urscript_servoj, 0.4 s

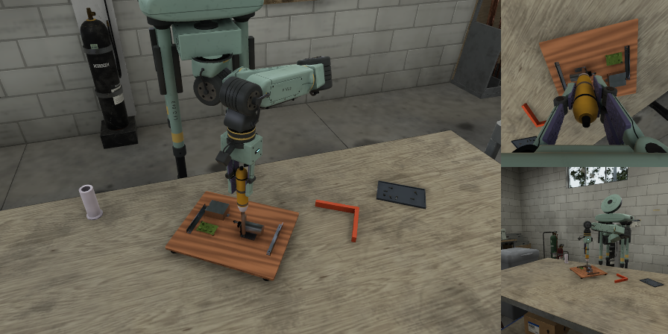R joints -51 105 76 104 71 99 -7, 690 -32 203, -2 -2 -100, -76 -65 2, 29. Torso joints 621. Base. Camera 1392 -207 779, -78 22 -58, 28 96 -1
servoj([-0.8912, 1.8280, 1.3268, 1.8169, 1.2356, 1.7315, -0.1302])
rq_move(193)
set_torso([0.621])
set_base([0.000, 0.000, 0.0000])

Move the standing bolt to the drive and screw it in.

servoj([-0.8924, 1.8326, 1.3246, 1.8273, 1.2386, 1.7295, -0.1387])
rq_move(254)
